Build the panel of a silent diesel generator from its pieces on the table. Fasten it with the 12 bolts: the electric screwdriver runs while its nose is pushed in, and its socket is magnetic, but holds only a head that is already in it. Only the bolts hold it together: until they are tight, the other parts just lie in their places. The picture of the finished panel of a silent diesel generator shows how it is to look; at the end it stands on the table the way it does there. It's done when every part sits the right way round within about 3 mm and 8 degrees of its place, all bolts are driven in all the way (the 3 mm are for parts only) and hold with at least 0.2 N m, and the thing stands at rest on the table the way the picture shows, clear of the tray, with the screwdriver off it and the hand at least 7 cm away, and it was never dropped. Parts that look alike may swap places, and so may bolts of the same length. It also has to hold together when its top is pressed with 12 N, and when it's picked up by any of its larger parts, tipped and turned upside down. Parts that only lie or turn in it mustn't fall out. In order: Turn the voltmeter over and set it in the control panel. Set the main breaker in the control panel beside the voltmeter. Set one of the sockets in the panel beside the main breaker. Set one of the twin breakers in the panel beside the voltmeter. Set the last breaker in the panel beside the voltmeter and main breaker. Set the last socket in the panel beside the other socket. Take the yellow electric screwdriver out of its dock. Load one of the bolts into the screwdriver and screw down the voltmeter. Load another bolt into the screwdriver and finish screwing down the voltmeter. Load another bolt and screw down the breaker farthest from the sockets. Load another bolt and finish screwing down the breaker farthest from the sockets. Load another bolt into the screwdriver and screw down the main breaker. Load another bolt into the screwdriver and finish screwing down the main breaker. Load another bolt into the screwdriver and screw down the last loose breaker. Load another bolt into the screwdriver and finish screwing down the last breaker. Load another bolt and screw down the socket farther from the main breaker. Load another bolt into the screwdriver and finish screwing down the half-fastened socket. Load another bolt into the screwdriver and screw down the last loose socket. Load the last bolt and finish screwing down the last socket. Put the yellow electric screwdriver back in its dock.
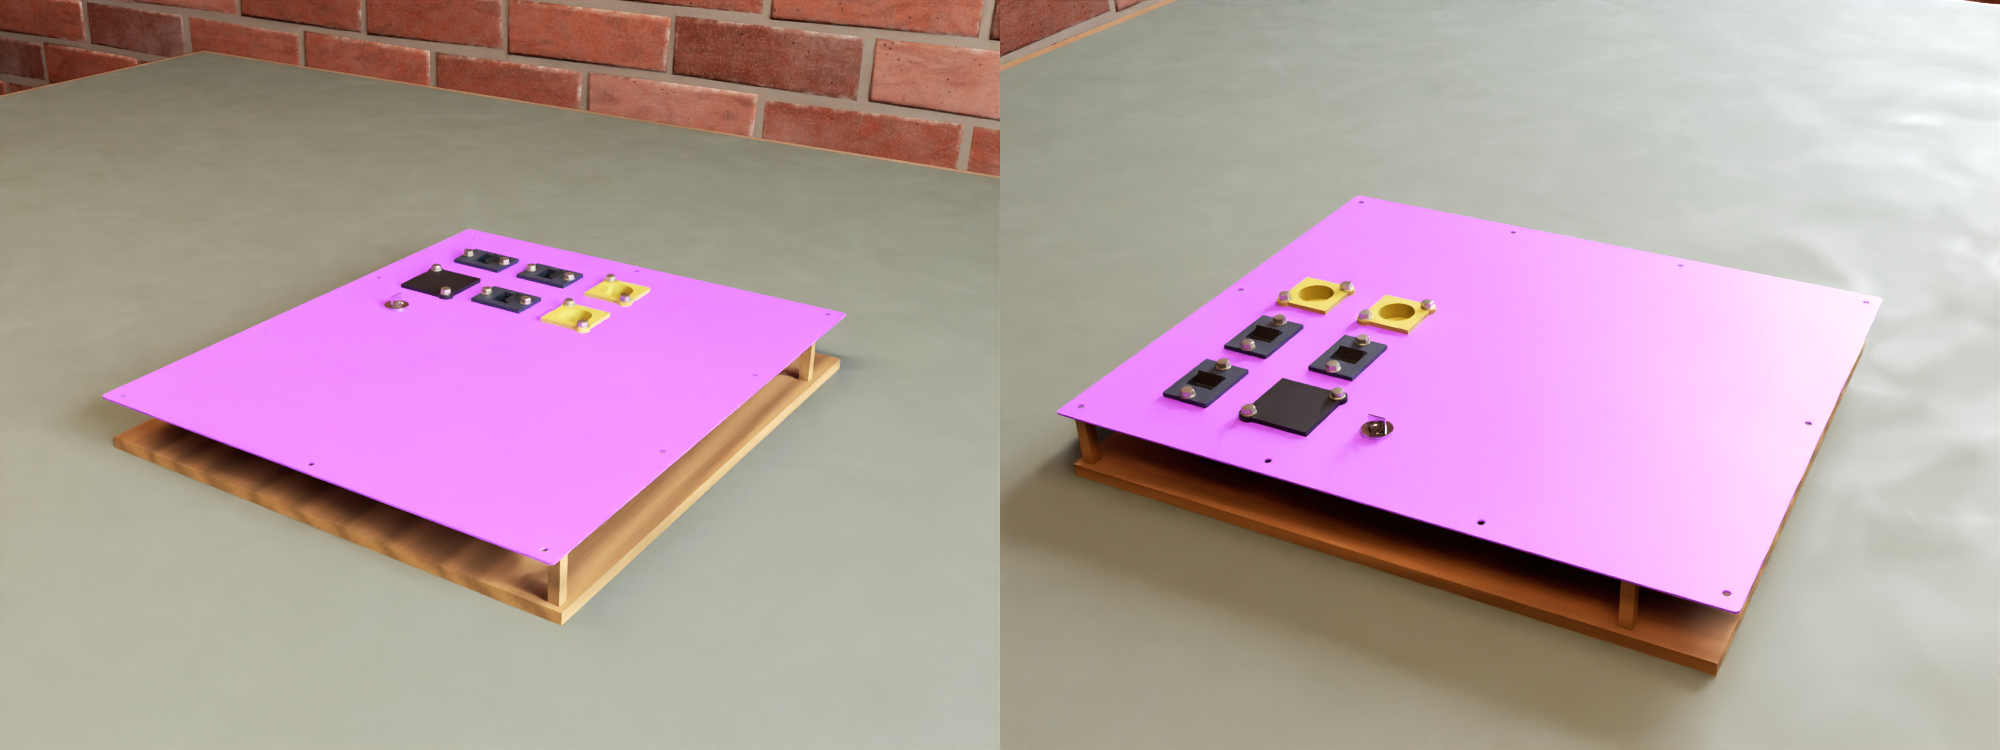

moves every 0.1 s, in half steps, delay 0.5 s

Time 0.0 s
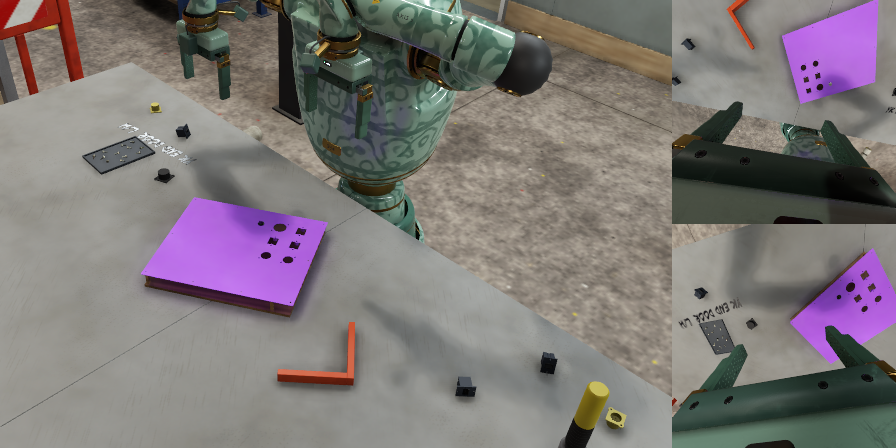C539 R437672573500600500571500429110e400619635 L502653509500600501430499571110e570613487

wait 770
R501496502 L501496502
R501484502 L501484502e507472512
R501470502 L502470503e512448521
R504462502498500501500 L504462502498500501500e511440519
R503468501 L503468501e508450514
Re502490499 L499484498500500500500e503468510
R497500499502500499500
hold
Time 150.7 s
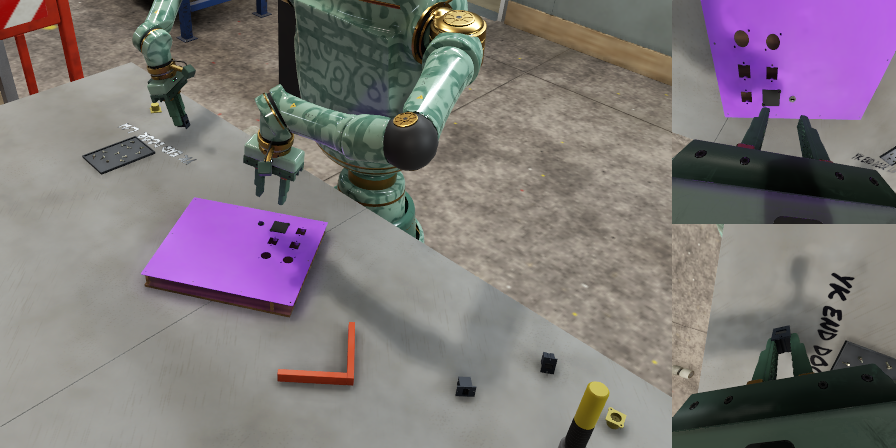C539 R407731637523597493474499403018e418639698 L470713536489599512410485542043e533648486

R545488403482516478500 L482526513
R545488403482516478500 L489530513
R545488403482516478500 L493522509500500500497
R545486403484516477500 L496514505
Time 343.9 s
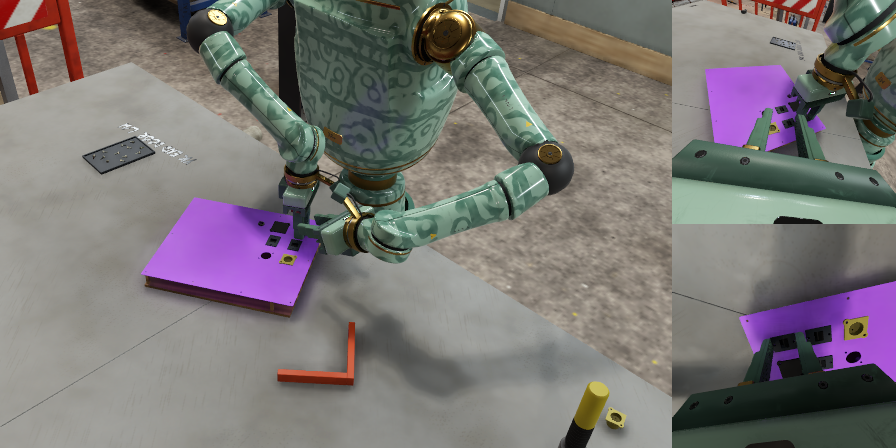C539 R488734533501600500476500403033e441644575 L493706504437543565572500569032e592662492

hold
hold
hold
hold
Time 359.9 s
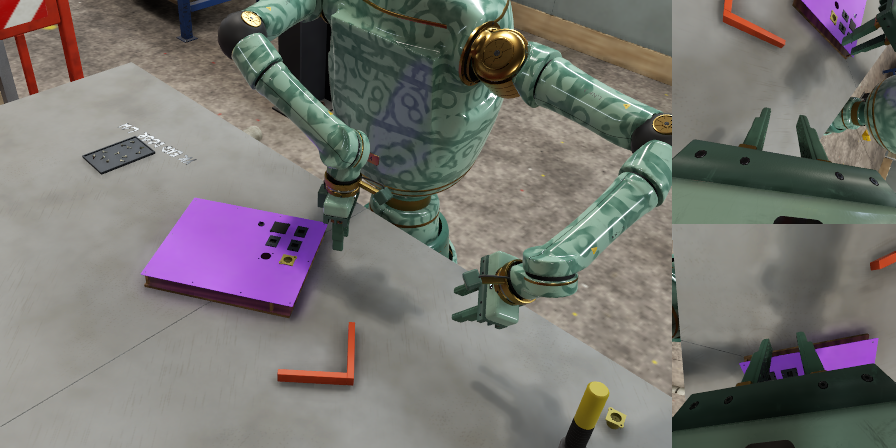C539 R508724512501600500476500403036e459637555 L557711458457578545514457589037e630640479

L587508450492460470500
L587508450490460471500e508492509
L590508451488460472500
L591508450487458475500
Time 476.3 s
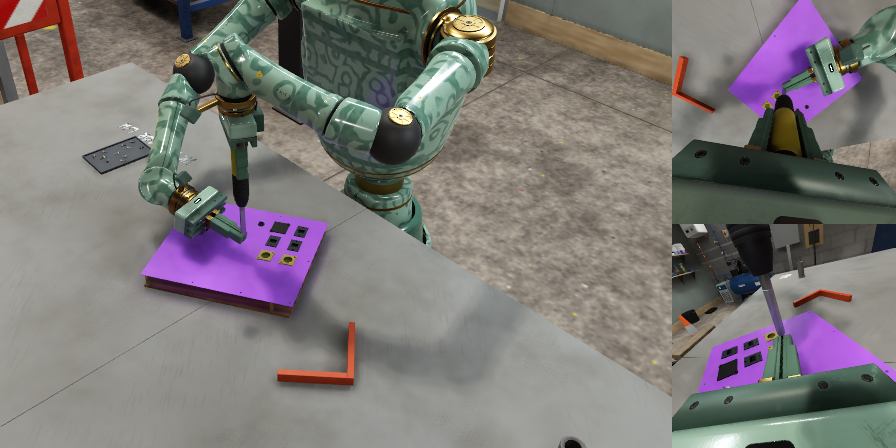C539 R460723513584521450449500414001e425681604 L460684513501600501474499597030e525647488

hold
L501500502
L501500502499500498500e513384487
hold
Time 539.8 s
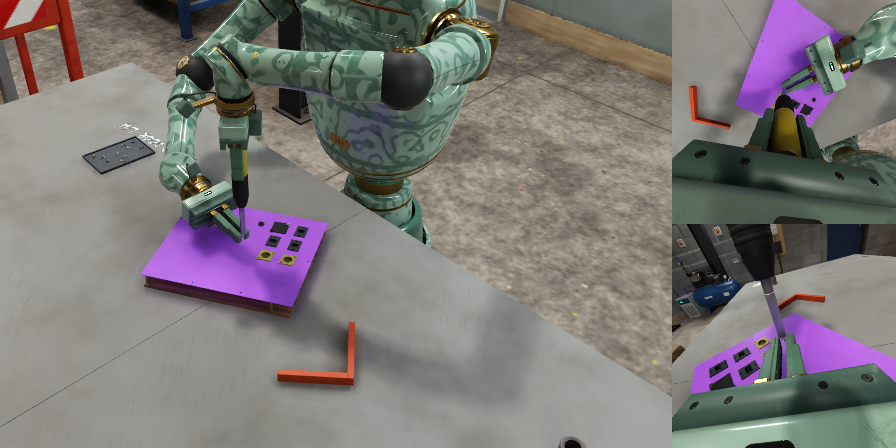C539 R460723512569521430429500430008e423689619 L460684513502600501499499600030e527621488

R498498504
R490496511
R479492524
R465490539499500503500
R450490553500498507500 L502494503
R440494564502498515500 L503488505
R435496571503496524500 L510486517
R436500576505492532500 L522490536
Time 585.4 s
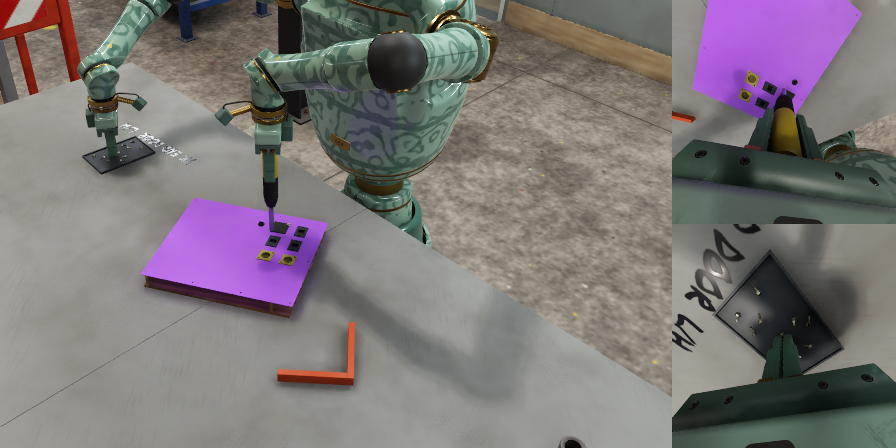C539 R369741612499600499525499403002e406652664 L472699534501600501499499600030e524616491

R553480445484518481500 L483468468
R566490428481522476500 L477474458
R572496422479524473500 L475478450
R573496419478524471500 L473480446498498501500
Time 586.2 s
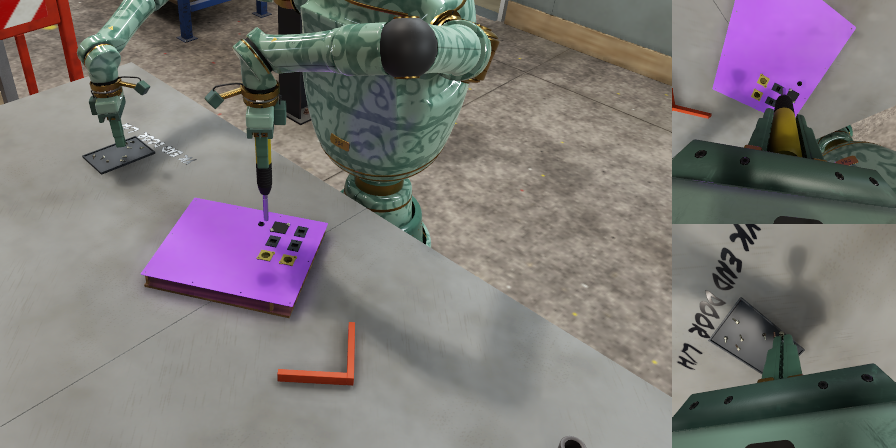C539 R378728601509599489513488402002e406649666 L470687528502600501499499600030e528611491

R577494422484522465500 L488490477500498500500
R574492421486522464500 L493492488
R576494420486520464500
R576494420487518463500
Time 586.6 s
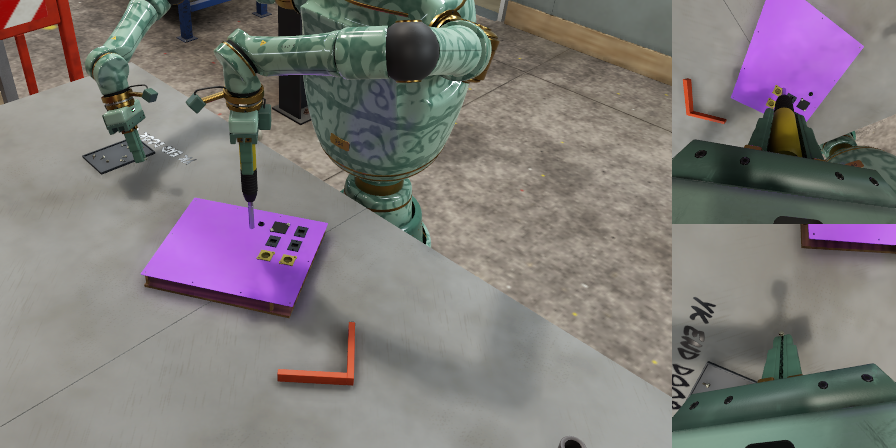C539 R396727582529591470488472405002e405653661 L463683515502600501498499600030e528611491

R571492420487518463500
R571490420488518461500
R571490423488516461500
R571490423491514461500e521548453
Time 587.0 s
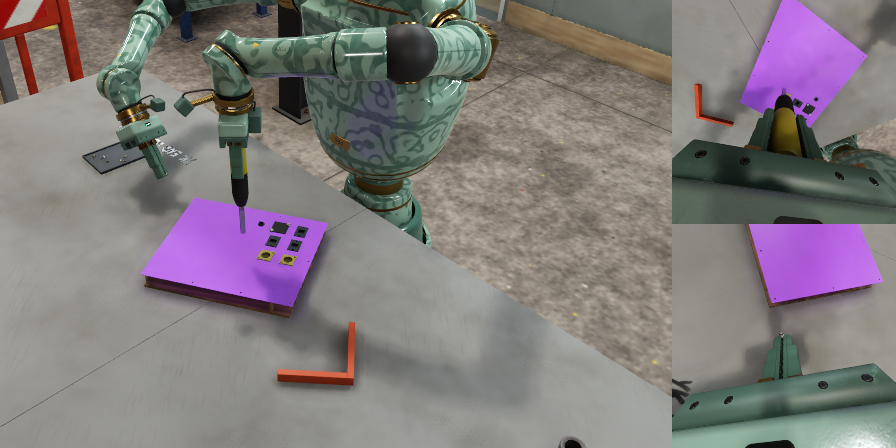C539 R410726567543579457468469411002e405659655 L460681510502600501497499600030e528612491

R571490423493514460500
R569490424491512461500
R566492428491510461500
R563494434494508466500
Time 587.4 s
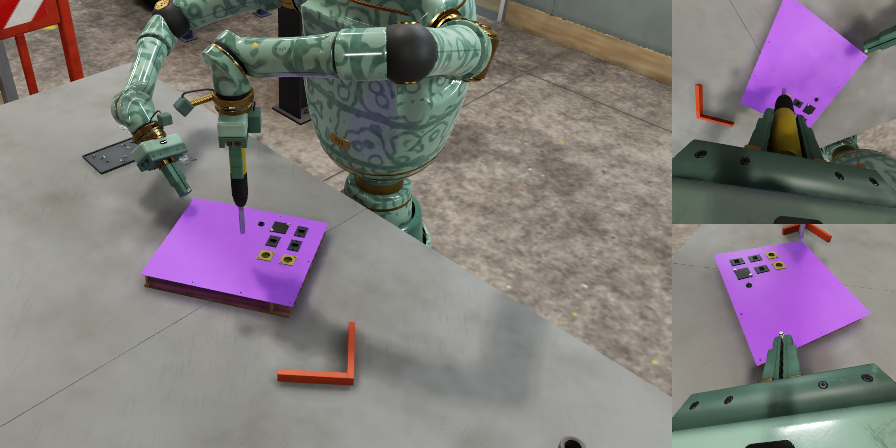C539 R427724547557559442445475420002e407669646 L460681510502600501497499600030e528612491

R554502442496506477500
R545506450497504488500
R540510458499502494500
R532510467
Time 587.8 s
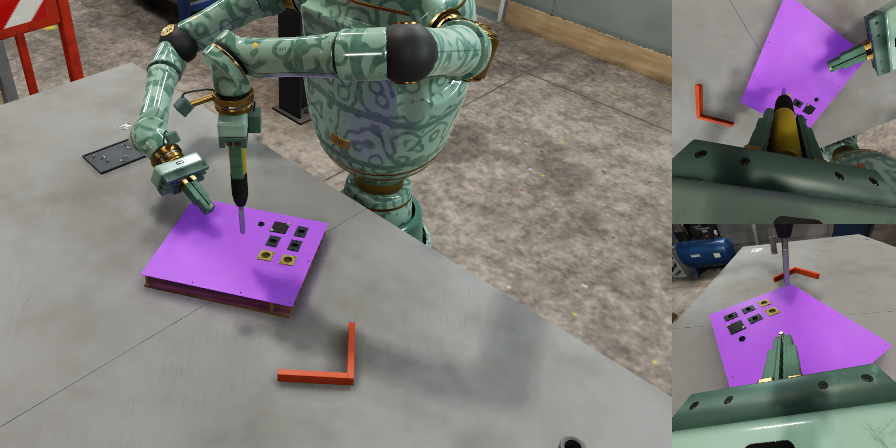C539 R442722530566537434433488427002e413680635 L460681510502600501497499600030e528612491

R523508479
R513504490
hold
hold
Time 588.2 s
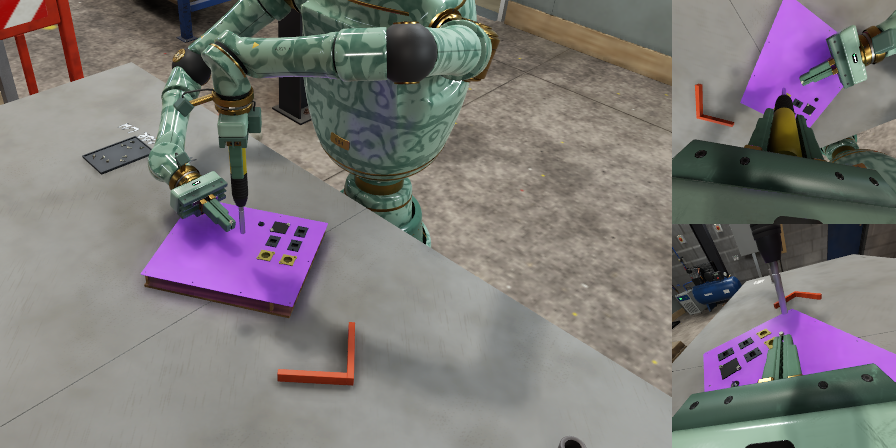C539 R454721517569522430429499430002e421689625 L460681510502600501497499600030e528612491

hold
hold
hold
hold
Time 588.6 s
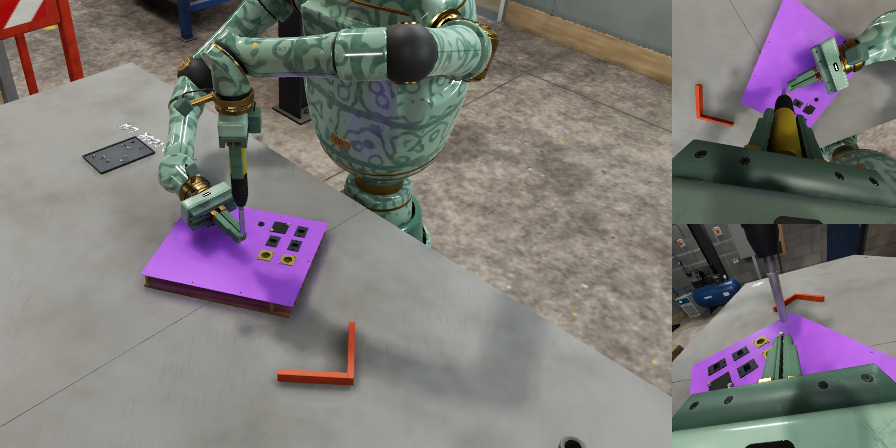C539 R459723512568521430429499430002e424690619 L460681510502600501497499600030e528612491

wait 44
L500498504
L501500509
L500502512
L499504510
L499504510
L500504512
L501504509
L502504503
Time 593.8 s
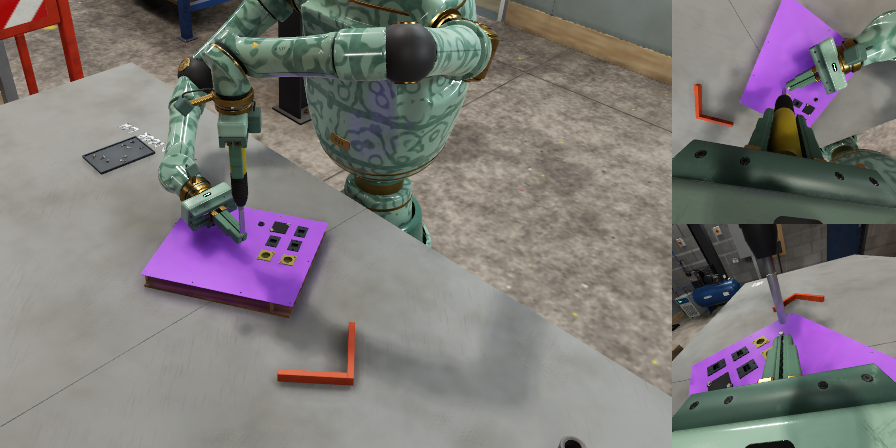C539 R459723512568521430429499430002e424690619 L460681510502600501497499600030e527612491

R502498499 L501504502
R501498502 L501496502
R501496502
hold
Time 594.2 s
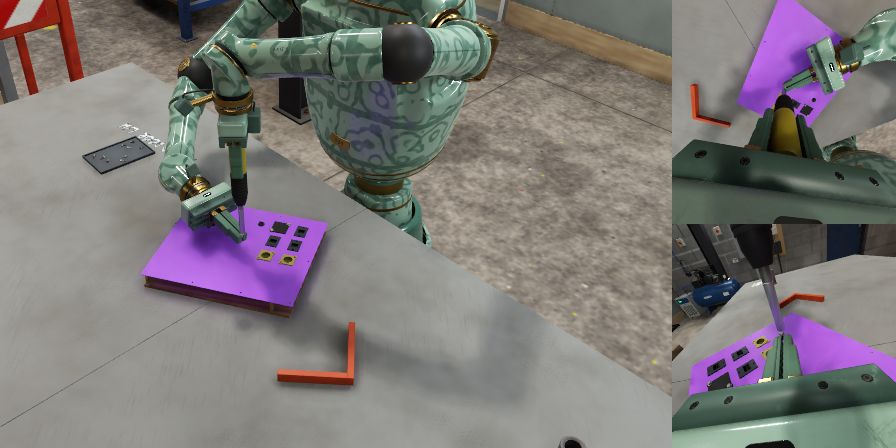C539 R459723512568521430429499430002e424690619 L459683512502600501497499600030e526613491

L502498499
hold
hold
hold
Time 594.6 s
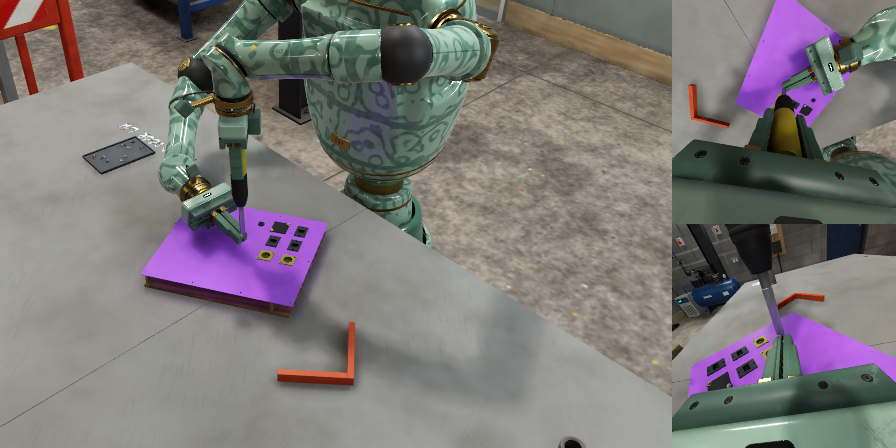C539 R459723512568521430429499430002e424690619 L459683513502600501497499600030e526613491

hold
hold
hold
hold
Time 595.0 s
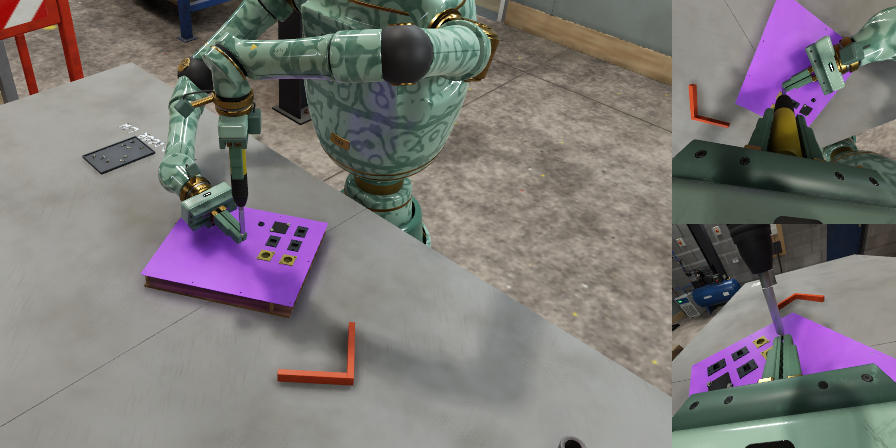C539 R459723512568521430429499430002e424690619 L459683513502600501497499600030e526613491

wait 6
L501498502
hold
hold
hold
hold
L498498501
L497498502
L498498504
L499498503499500503500
L500498500
L502498499
L502500499
hold
L501498502
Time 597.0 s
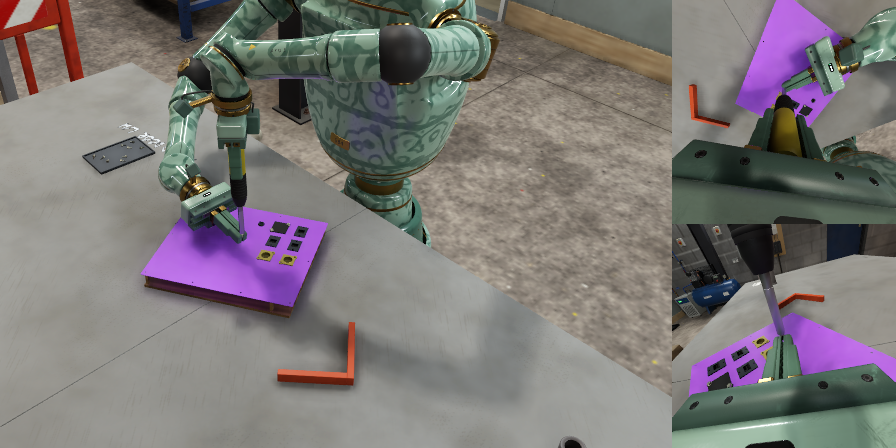C539 R459723512568521430429499430002e424690620 L459683513503600501497500600030e525613492

L501498502498492501500
L501498502500478500500
L500498500500466500500
L499498503498462501500
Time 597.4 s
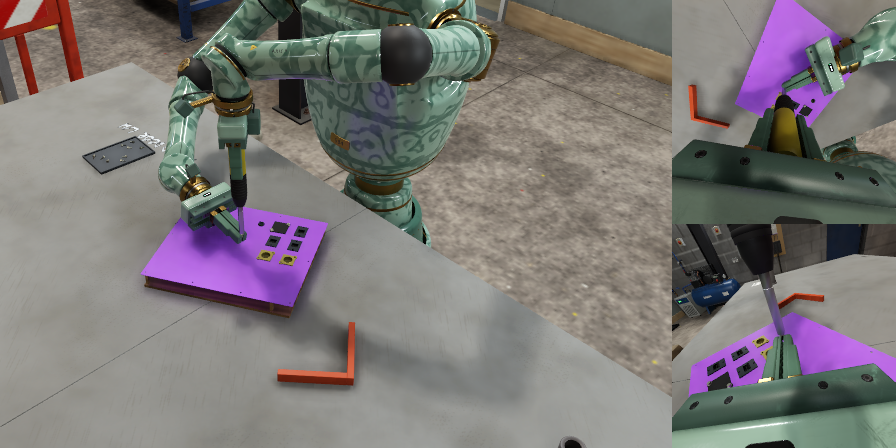C539 R459723512568521430429499430002e424690620 L459684513502600501497499600030e526613491

L499498503499462503500
L501498502501462502500
L500498500501462502500
L500500500500462500500
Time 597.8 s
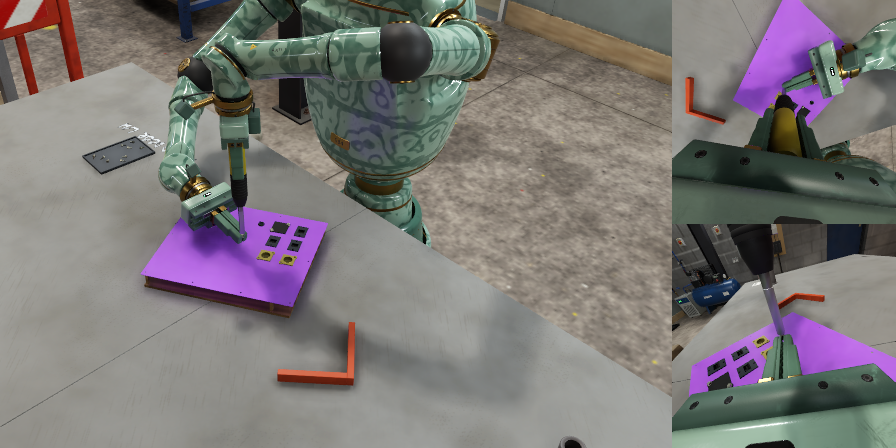C539 R459723512568521430429499430002e424690619 L459683513502600501489499599030e526612492

L501498502500462500500
L501498502499462503500
L501498502499462503500
L499498503500462500500
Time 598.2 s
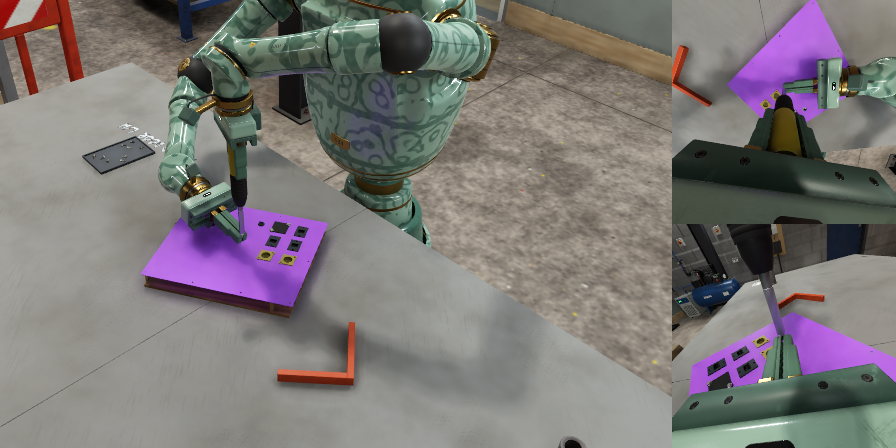C539 R459723512568521430429499430002e424690620 L459683513502600501458500591030e526610493

L499498503500462500500
L501498502501462502500
L501498502501462502500
L501498502501462502500
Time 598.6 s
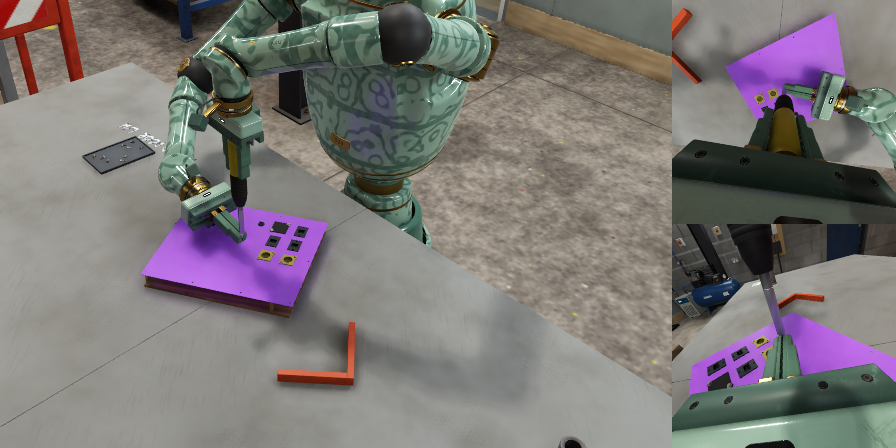C539 R459723512568521430429499430001e424690620 L458683513501600501434500575030e525607495

L498496501501470502500
L498496501501486502500
hold
hold
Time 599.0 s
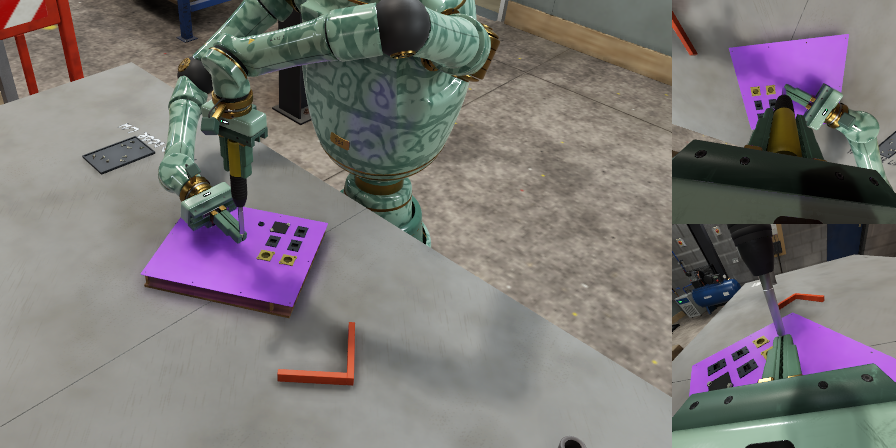C539 R459723512568521430429499430002e424690620 L458684513501600501415500552030e525604497

L501496502
Le508534474
hold
L499498498501498502500
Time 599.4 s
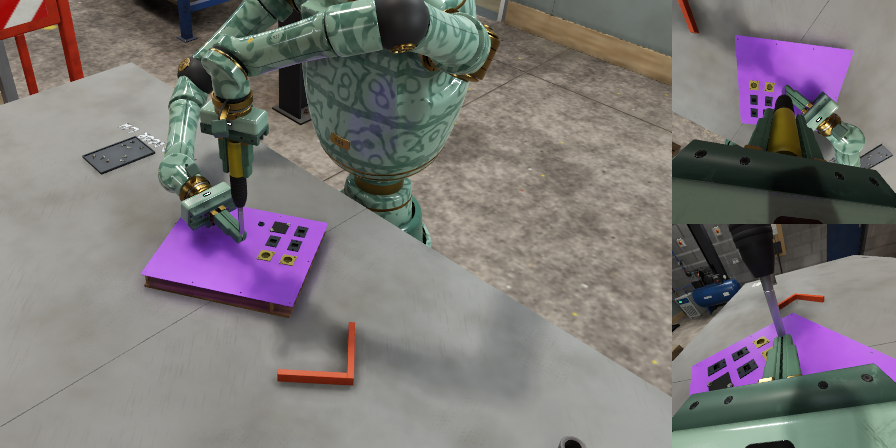C539 R459723512568521430429499430001e424690620 L458684512501600502407500537030e524602498

hold
hold
L501496502
hold
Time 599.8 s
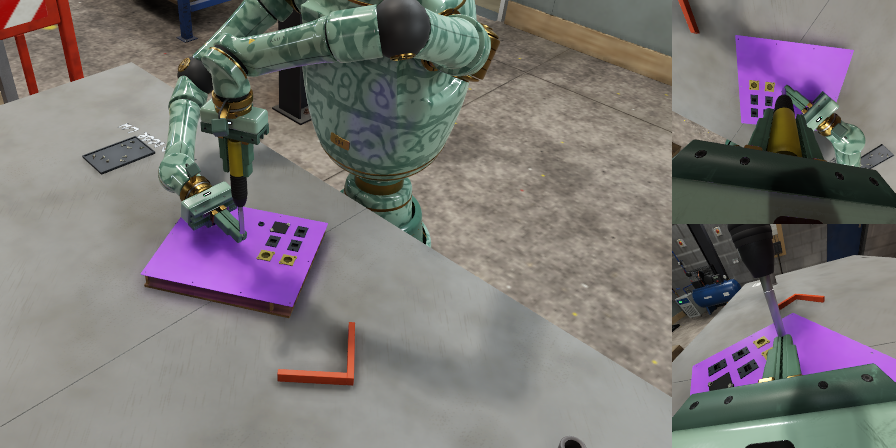C539 R459723512568521430429499430001e424691620 L458684513501600501407500537030e525605496

hold
hold
hold
hold
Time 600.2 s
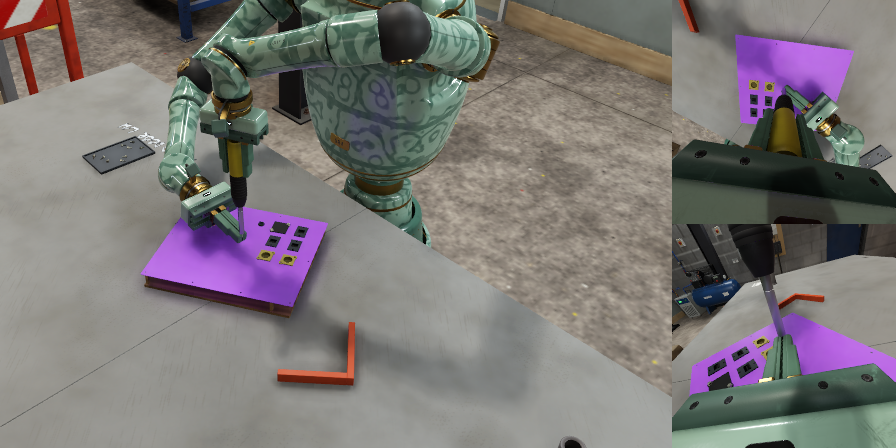C539 R459723512568521430429499430001e424691620 L458684512501600501407500536030e525606495

hold
hold
hold
hold
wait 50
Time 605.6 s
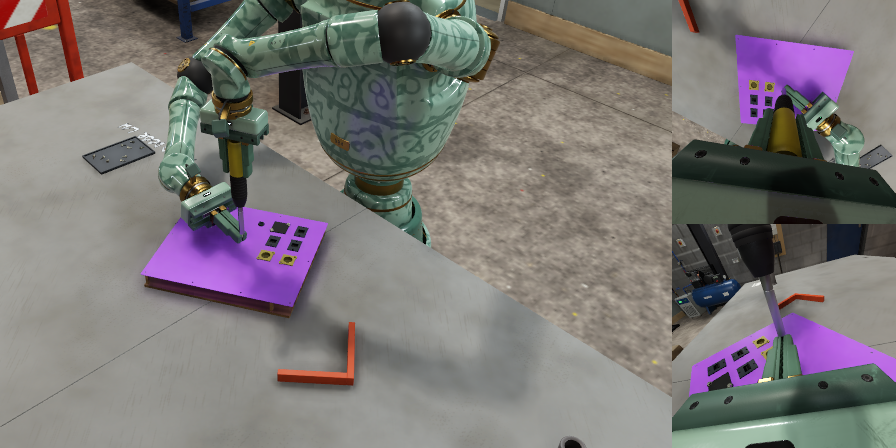C539 R459723512568521430429499430002e424691620 L458684512501600501407500536030e525606495

R501500502500500500514
R501500502500500500508
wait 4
R502498499
hold
hold
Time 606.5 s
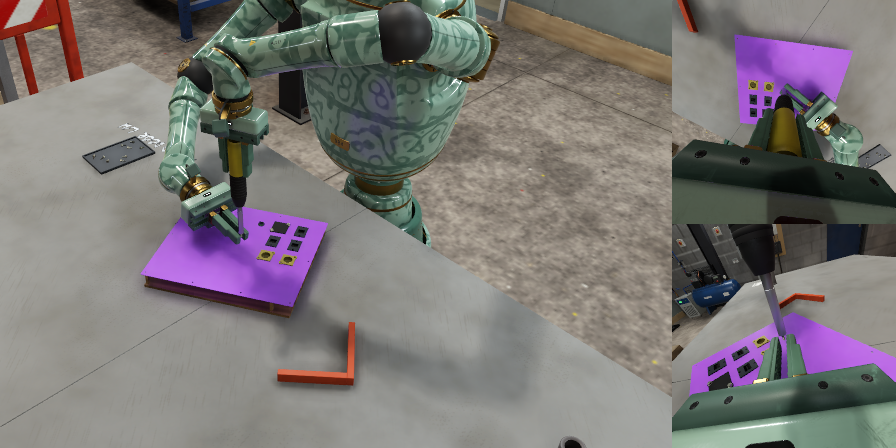C539 R459723512568521430429499430009e424691620 L458684512500600502407499536030e525606495

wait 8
R498498504
R492496510
R482494520
R469490535502500499500
R456488552508502498500 L501496502
R446492565519504496500 L505490504
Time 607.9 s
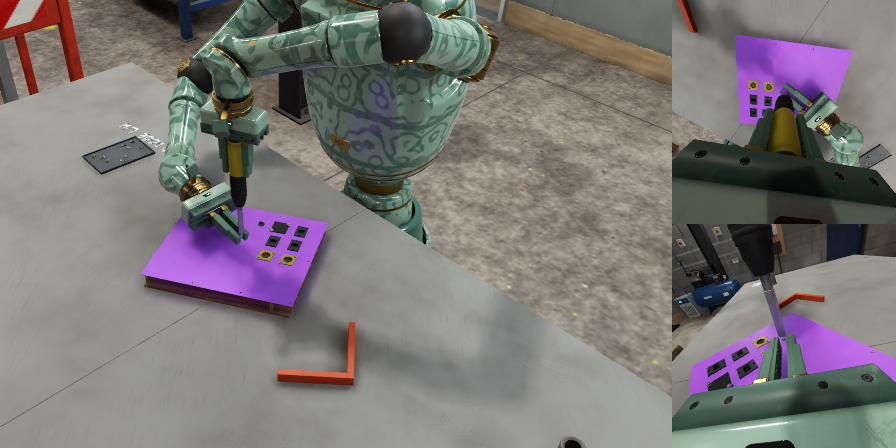C539 R459723512568521430429499430009e424691619 L458684512500600502407499536030e525606495

R441496573531506493500 L512486509
R442502579545510489500 L527490521
R445506579554516489500 L540496532
R443506583557520490500 L550498538
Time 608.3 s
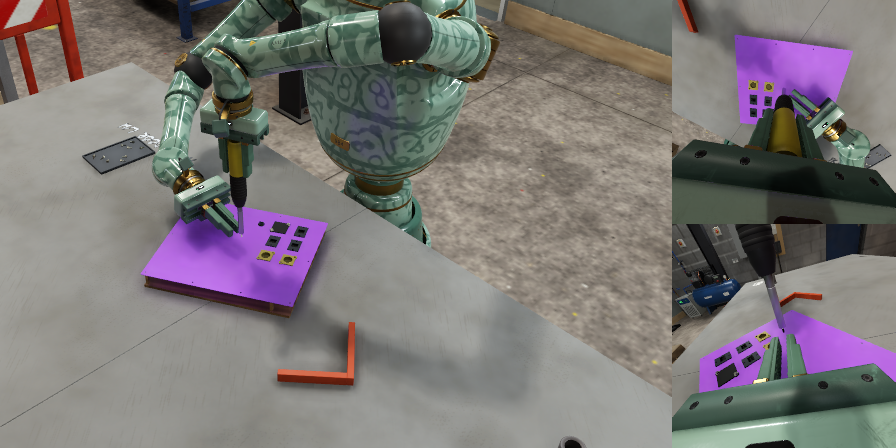C539 R454722518568522430428501430009e422690624 L458684512500600502407499536030e525606495

R441504584558522491500 L553498538
R439506585558526491500e474424546 L552500541
R440508583558530491500 L551500539
R442506579554532493500 L552500541
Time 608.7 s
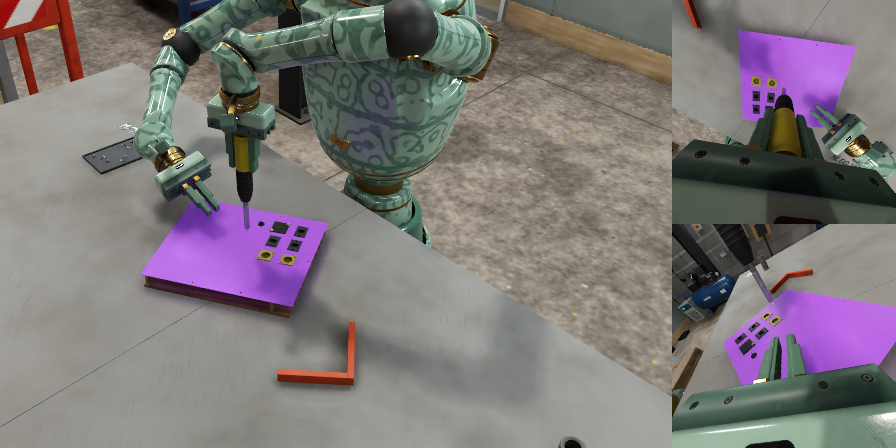C539 R441722534565536433424523439009e413681637 L462682516500600501407499536030e527604495

R443506580554534496500 L552500541
R443506583552538497500 L550502538
R439506585550540498500 L543508533
R437508586549542501500 L530516524
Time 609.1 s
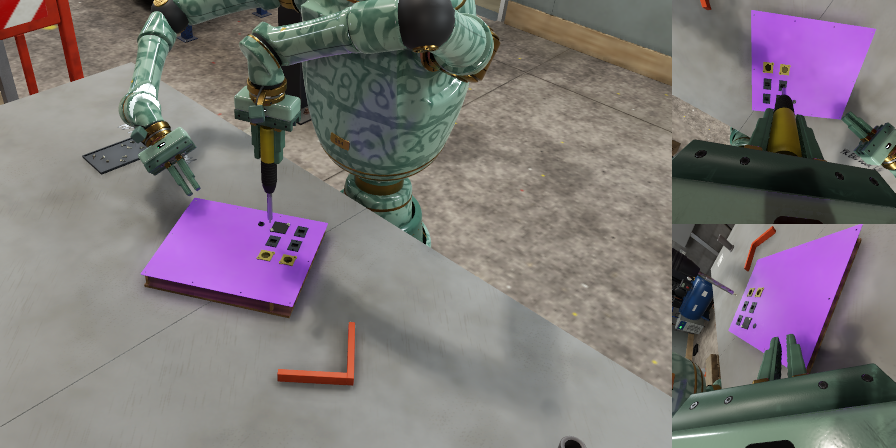C539 R428723552556558442418549469009e406665649 L473683524500600501407499536030e533600494

R439506585548544502500 L520526514
R439506585545546506500 L510532506
R439506585542546508500 L504530502
R439506585540548509500 L501522502
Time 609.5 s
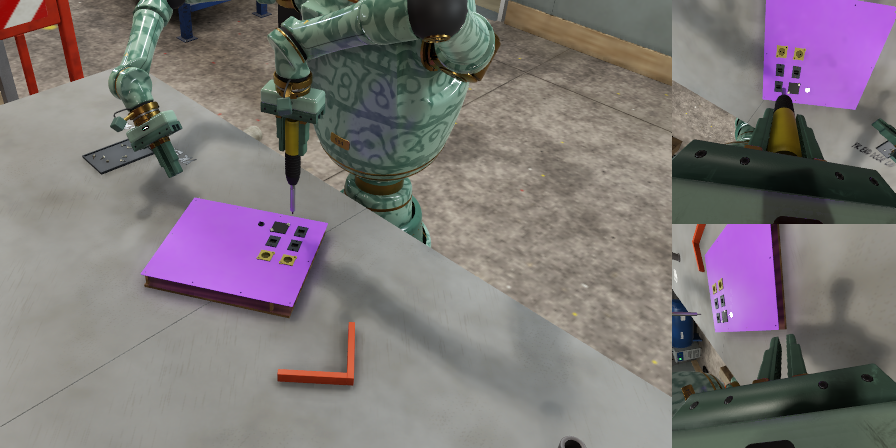C539 R415724569545577454418555513009e404654658 L484684532500600501407499536030e537596495

R440506587539550511500 L501512502
R440504587537552515500 L501504502
R440504587534552517500
R443504580529548518500e510488520
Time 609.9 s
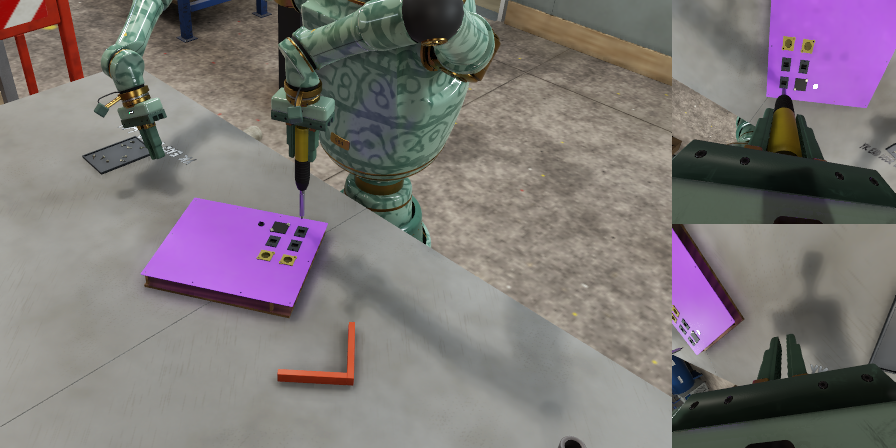C539 R402726587530591470429542556009e406647667 L487690535500600502407499536030e536598495

R452508568524540516500
R467520546514528512500
R480532526510516508500
R491540512505508504500
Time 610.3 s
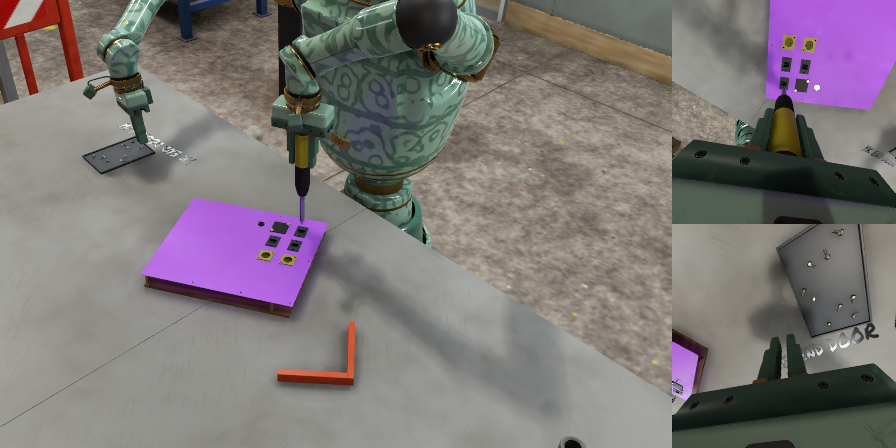C539 R389727606513598487454518587009e408644673 L487693535500600502407499536030e534599494

R496540505
R499528503
R499514503
R501506502
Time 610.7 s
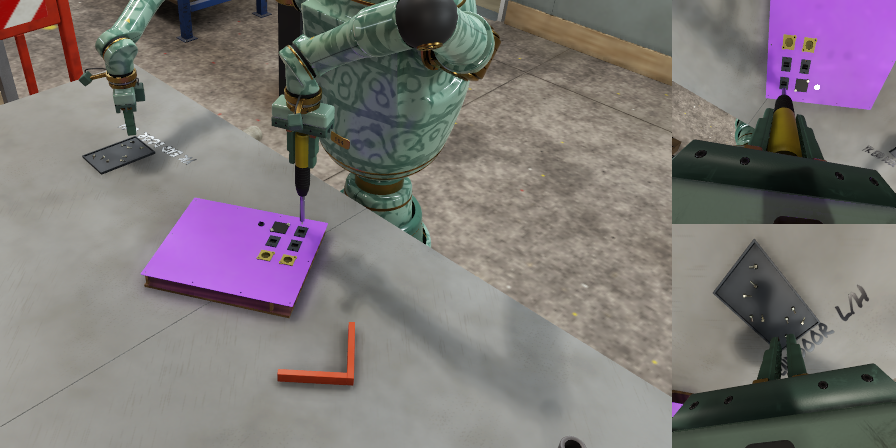C539 R380730618502600499477501597009e410643677 L487693535500600502407499536030e534599494

hold
hold
hold
hold
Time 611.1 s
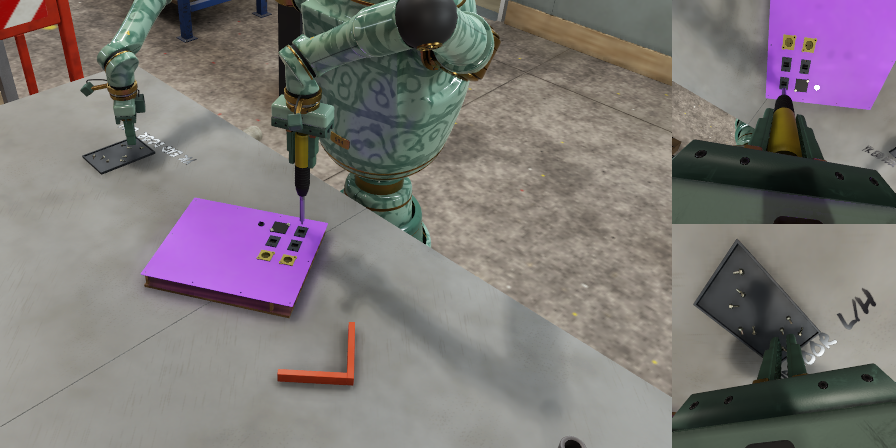C539 R379737619501600501480500598009e409646674 L487693535500600502407499536030e534599494

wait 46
R500504500
R502508499
R503510501
R501508502
R500508500500502500500
R502508499
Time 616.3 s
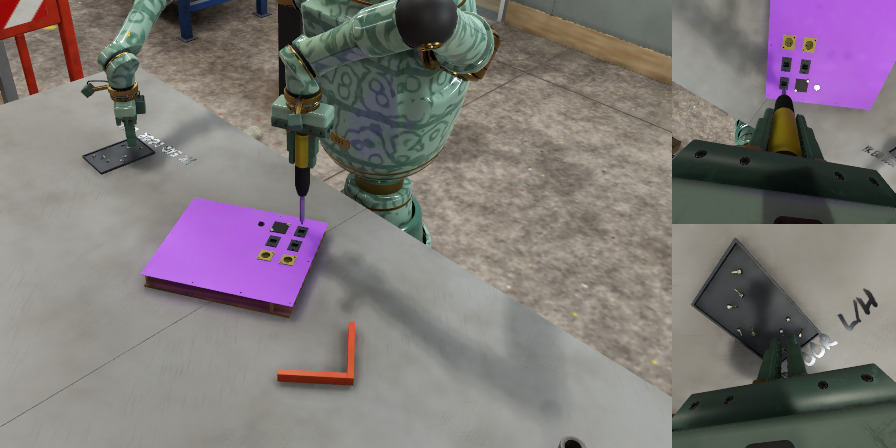C539 R379738620501600500480500598009e409646674 L487693535500600502407499536030e534599494

R502508499
R500508500
R501506502
R501498502
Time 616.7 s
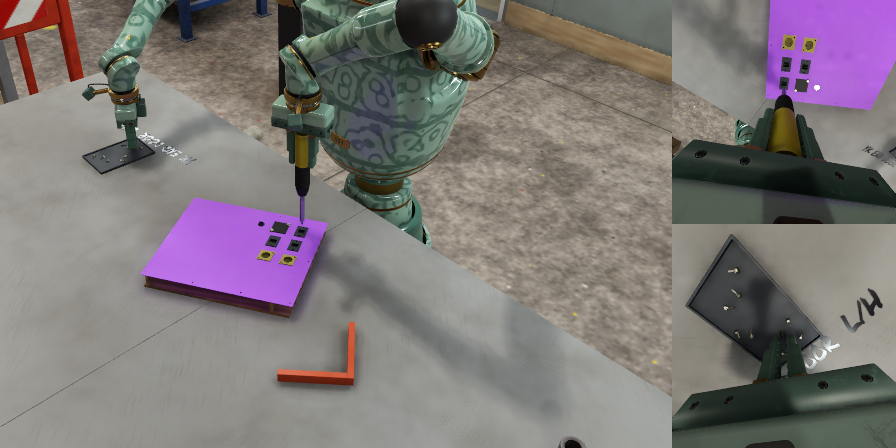C539 R379740620501600501480500598009e409647673 L487693535500600502407499536030e534599494

hold
hold
hold
hold
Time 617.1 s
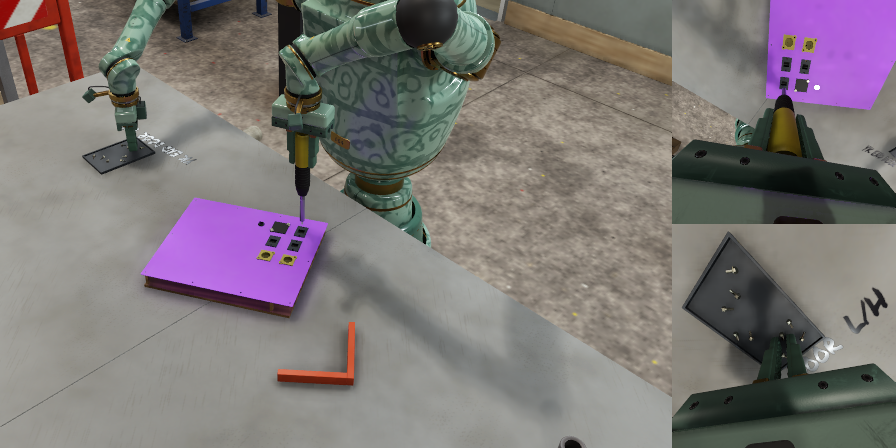C539 R379742619501600500481500598009e408647673 L487693535500600502407499536030e534599494

R500500500
hold
hold
hold
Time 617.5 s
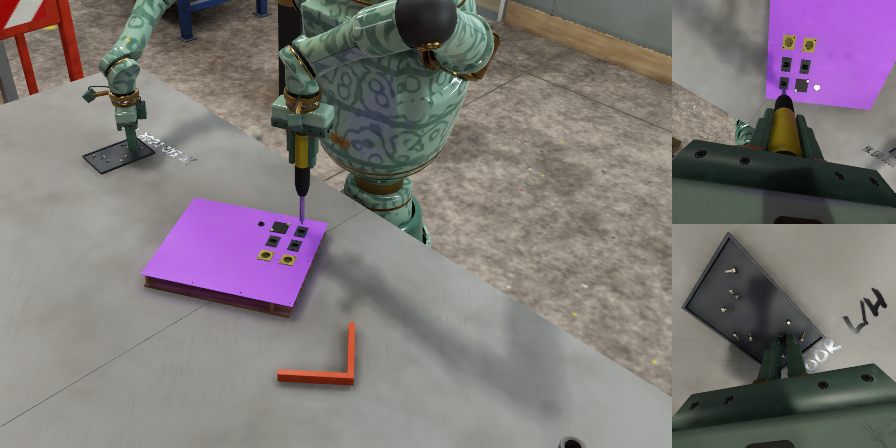C539 R379742619501600501480500598009e409647673 L487693535500600502407499536030e534599494

hold
hold
hold
hold
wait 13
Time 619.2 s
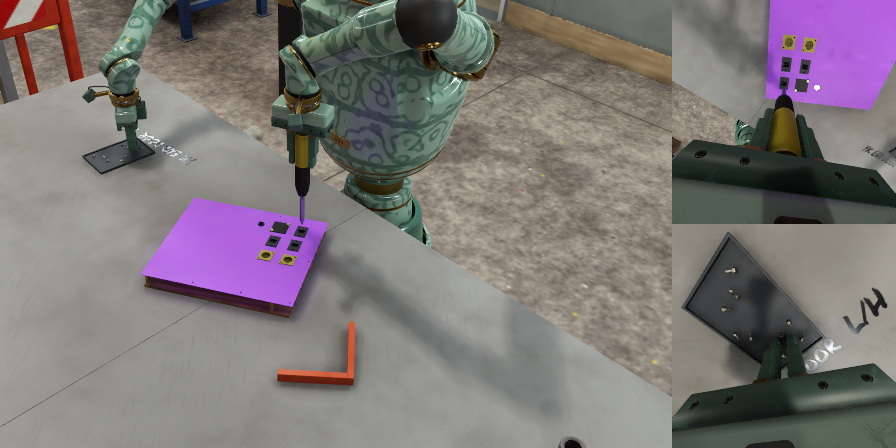C539 R379742619501600501480500598009e408647673 L487693535500600502407499536030e534599494

hold
hold
R500498500500500500491
hold
hold
R503500501
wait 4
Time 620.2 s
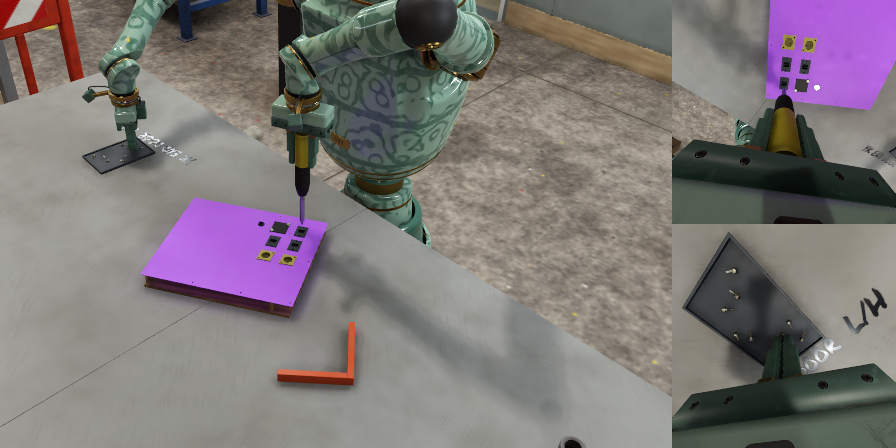C539 R379742619501600501480500598002e408647673 L487693535500600502407499536030e534599494

hold
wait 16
L501498502
L502502503
L503506505
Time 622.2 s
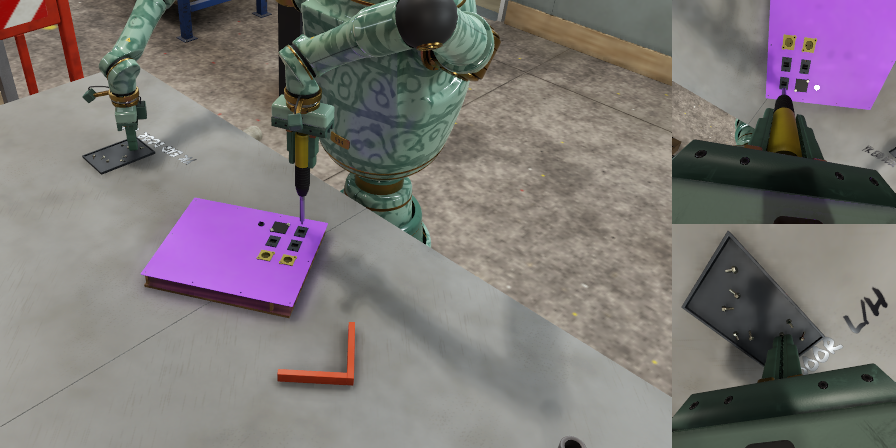C539 R379742619501600501480500598002e408647673 L487693535500600502407499536030e534599494

L503508505
L502508503
L501506502
L501506502
L501506502
L501506502
